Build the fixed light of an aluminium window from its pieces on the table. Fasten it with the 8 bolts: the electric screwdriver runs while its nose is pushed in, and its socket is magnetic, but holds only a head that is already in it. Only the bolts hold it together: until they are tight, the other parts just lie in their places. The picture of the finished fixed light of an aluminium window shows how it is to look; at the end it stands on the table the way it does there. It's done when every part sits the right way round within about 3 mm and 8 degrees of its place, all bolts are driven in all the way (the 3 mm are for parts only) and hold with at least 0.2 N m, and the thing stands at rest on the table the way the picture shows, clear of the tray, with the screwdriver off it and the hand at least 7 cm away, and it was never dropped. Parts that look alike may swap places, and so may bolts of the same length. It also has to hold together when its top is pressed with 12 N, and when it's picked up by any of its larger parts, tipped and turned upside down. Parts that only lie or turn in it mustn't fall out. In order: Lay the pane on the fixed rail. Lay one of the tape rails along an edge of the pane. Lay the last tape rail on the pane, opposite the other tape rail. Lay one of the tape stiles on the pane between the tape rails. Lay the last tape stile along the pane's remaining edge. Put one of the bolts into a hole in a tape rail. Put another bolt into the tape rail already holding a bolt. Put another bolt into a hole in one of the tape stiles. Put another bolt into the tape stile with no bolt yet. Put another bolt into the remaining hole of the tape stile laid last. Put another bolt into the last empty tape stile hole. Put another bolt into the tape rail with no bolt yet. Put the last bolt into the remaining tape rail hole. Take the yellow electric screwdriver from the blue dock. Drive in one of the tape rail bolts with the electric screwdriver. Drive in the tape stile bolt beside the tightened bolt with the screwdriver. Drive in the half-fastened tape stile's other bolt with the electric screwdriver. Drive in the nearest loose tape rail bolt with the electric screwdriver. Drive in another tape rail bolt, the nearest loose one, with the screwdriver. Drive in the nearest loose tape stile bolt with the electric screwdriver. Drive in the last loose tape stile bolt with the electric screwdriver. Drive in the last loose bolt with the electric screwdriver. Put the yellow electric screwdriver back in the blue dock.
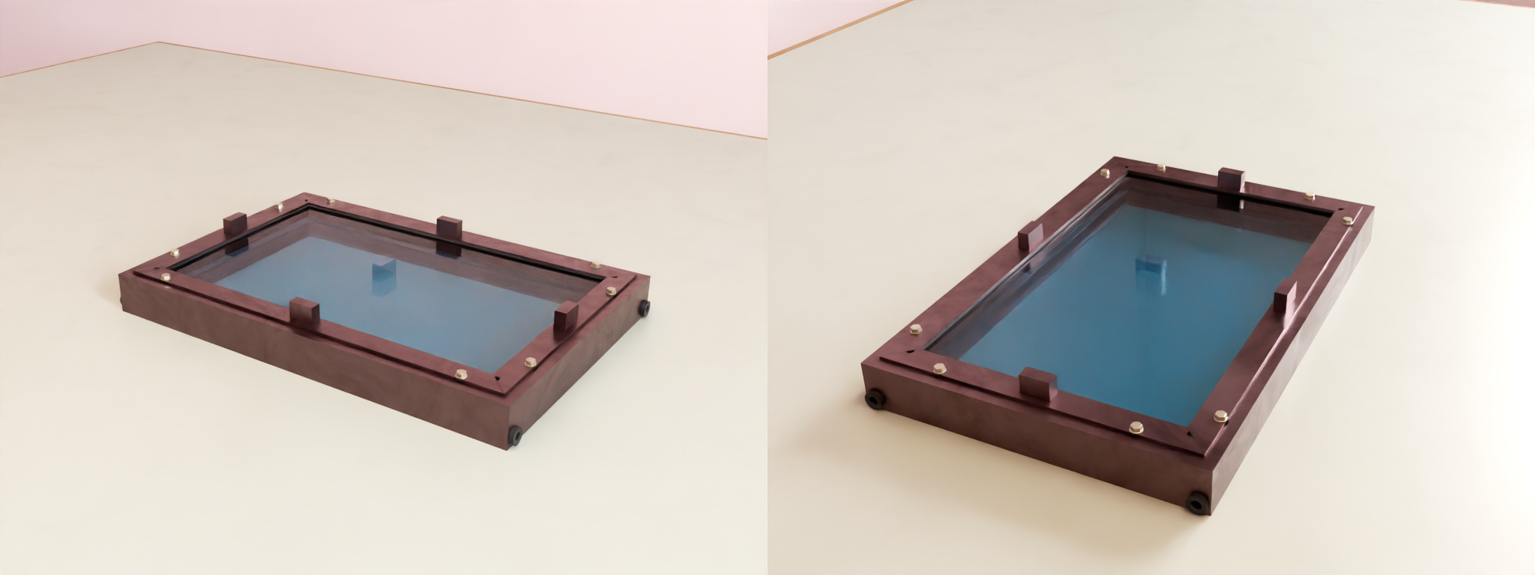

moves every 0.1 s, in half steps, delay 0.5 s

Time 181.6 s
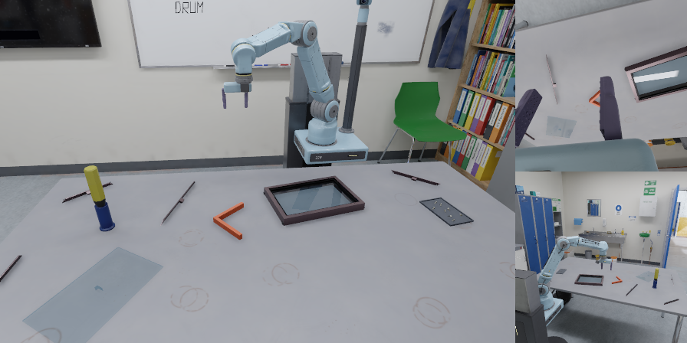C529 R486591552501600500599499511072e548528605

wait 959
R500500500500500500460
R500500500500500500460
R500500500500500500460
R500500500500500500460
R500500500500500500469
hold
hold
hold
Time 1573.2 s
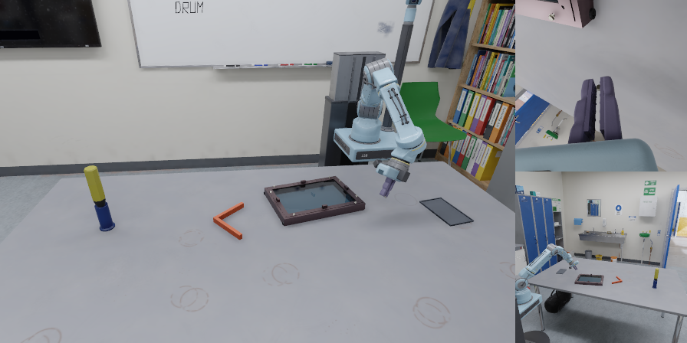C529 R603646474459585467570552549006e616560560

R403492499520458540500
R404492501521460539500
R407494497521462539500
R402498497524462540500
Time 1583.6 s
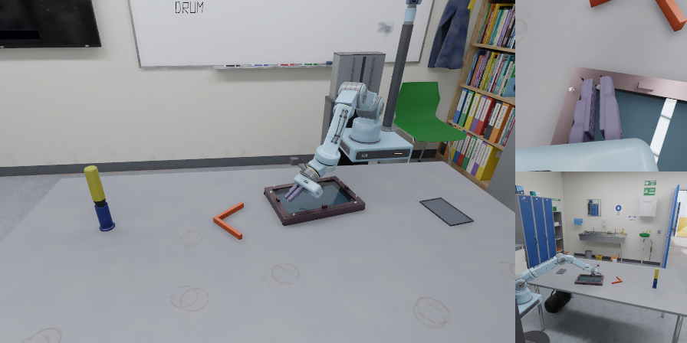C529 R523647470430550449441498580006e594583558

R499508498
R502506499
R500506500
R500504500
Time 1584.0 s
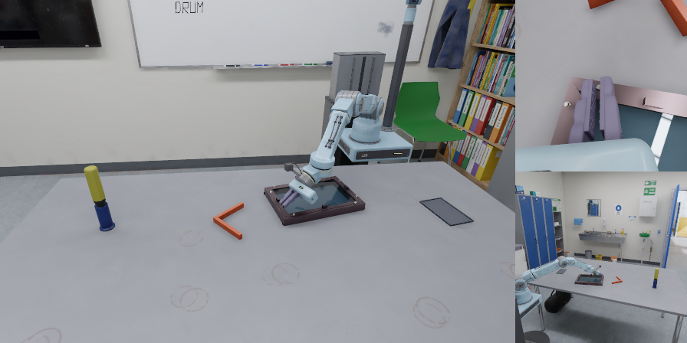C529 R519651466430550449441498580006e591590557

hold
R500500500
hold
hold
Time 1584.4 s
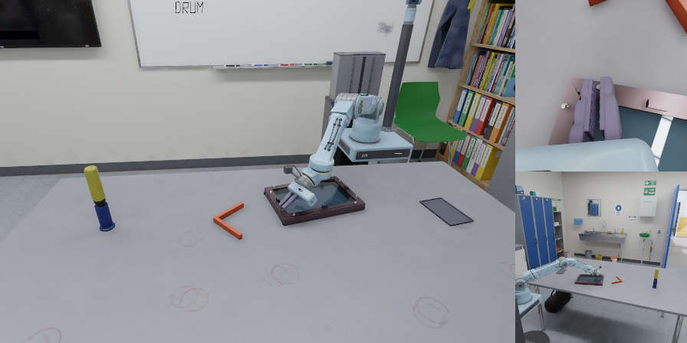C529 R519653466430550449440498580006e591592557

hold
hold
hold
hold
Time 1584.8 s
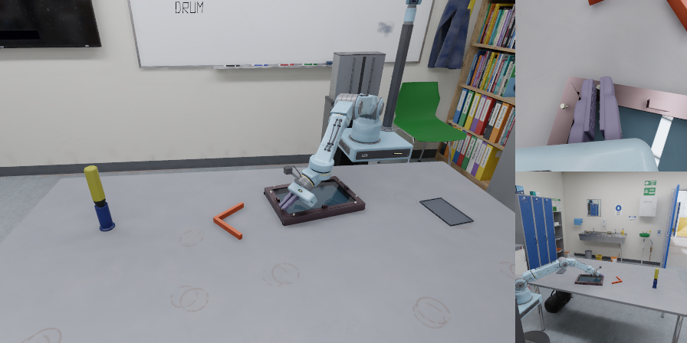C529 R519653466430550449440498580006e591592556

hold
hold
hold
hold
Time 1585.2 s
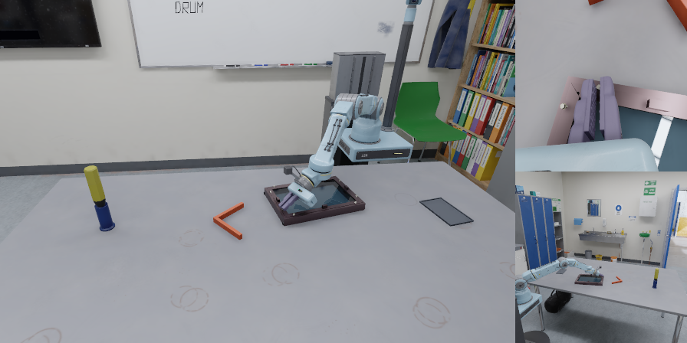C529 R519653466430550449440498580006e591592556

hold
hold
hold
hold
hold
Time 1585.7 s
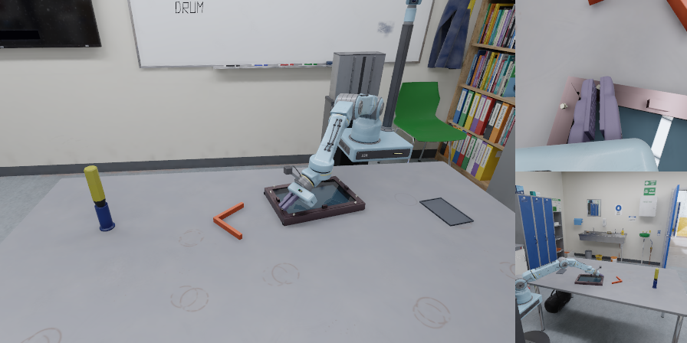C529 R519653466430550449440498580006e591592556

hold
hold
hold
hold
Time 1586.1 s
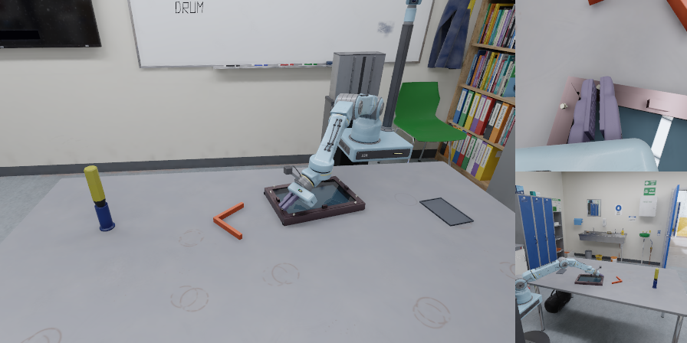C529 R519653466430550449440498580006e591592556

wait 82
R500502500
R499506498
hold
R500502500500500500514
R500500500500500500506
hold
hold
hold
R501498502
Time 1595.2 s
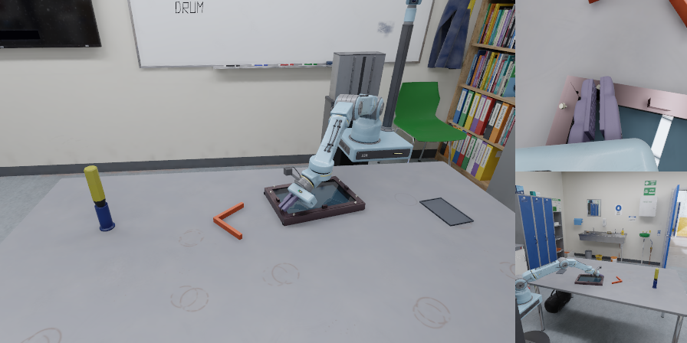C529 R519654466430550449441498580013e591593556

R500496504
R502492506e497488508
R505488507
R505486507
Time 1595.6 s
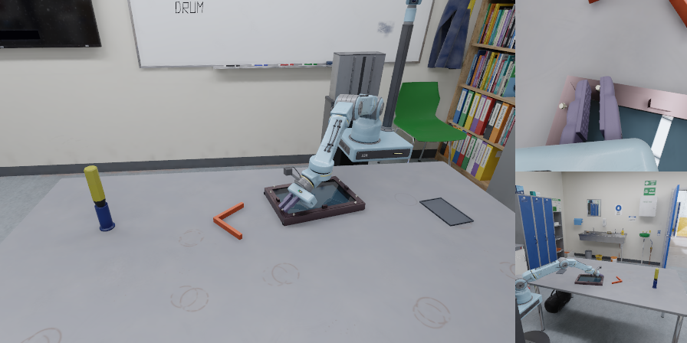C529 R519654466430550449441498580012e591593556

R504488505
R503488501
R504484500
R511472500
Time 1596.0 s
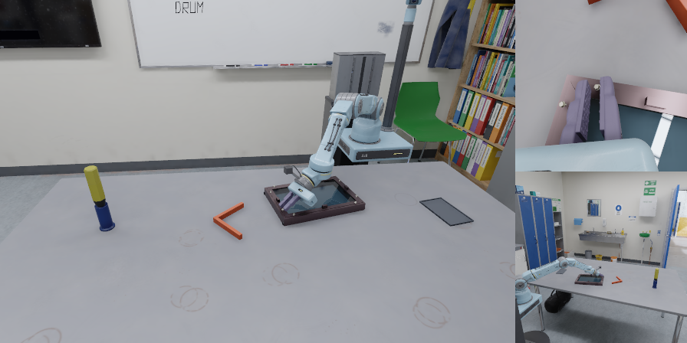C529 R520652467430550449440498580012e591590557

R520458501500500500540
R536446505502502495500
R553444510505506490500
R565446514505508485500
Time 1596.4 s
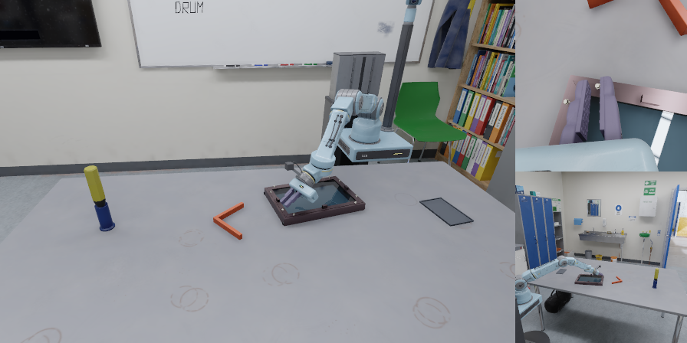C529 R520649468430550449440498580012e592587558

R568454515508508482500
R572456515507510480500
R577458516507512480500e519452521
R579456515510512481500
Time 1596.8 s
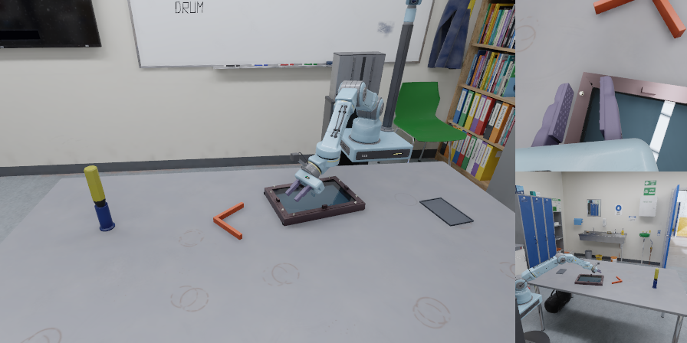C529 R528638469431553451442499581047e596576560

R572454515510512481500
R574454514508512482500
R577454516508512482500
R579454515510512481500
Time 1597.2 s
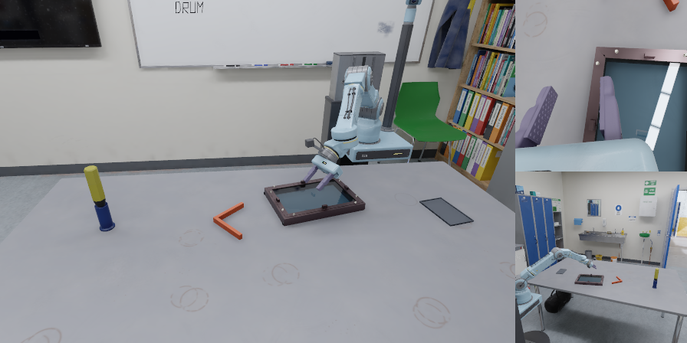C529 R544628472436565459448502585052e601564565

R582452513512514480500
R583452511511514483500
R579454510511514483500
R559462509508512486500
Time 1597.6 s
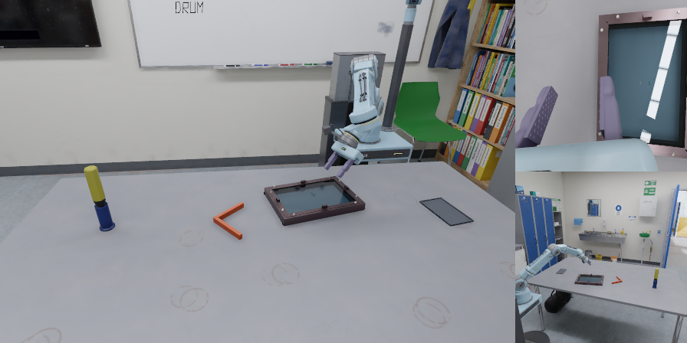C529 R560618476442575468456503589052e607556568

R542474509507508491500
R524486506504504494500
R510494503501502497500
hold
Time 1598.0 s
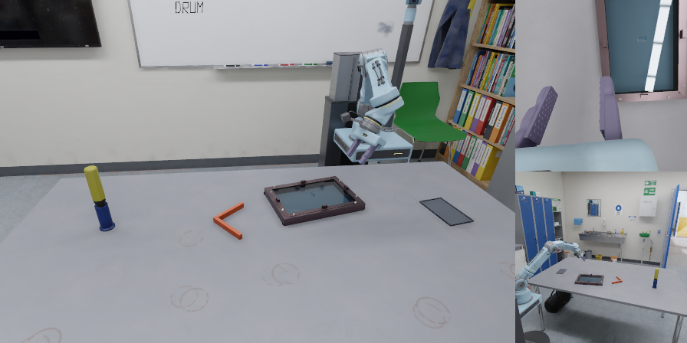C529 R578608478450584480465501593052e615551568

hold
R497500499
hold
hold
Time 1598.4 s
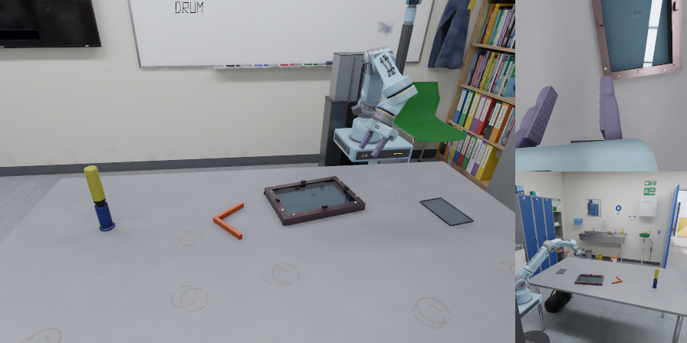C529 R584604480454587484468500595052e618550568

hold
hold
hold
hold
hold
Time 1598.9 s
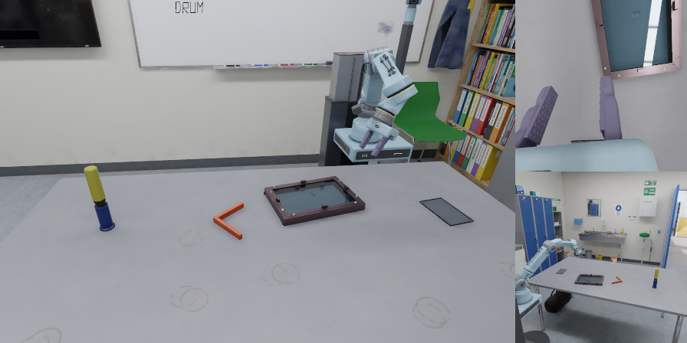C529 R584604480453587484468500595052e618550568

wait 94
B500498500
B500493500
B500488500
B499482500
B499477500
B500472500
B499468500
B498463500
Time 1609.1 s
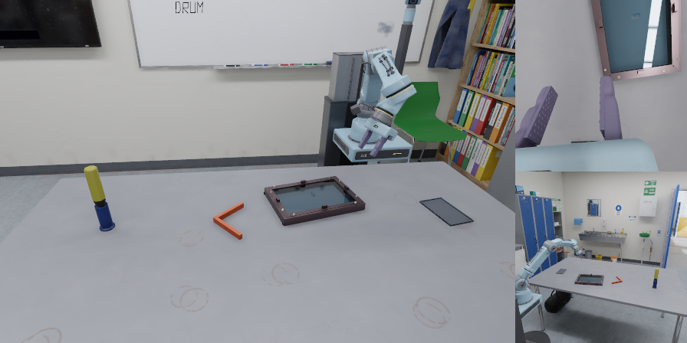C529 R581604479453587484468500595052e615550568

B499458500
B499454499
B499450499
B499447500
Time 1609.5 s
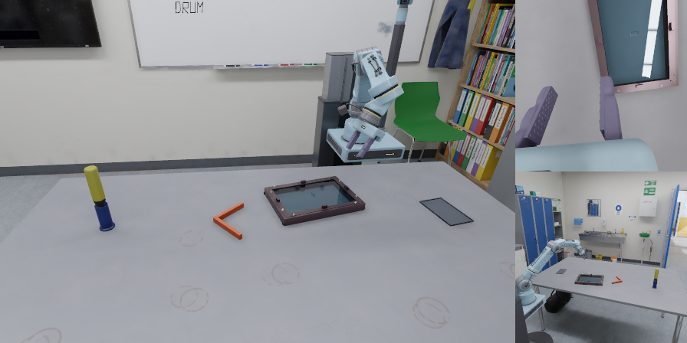C529 R570604478453587484468500595052e603550567

B498444500
B498441500
B498437500
B498434500
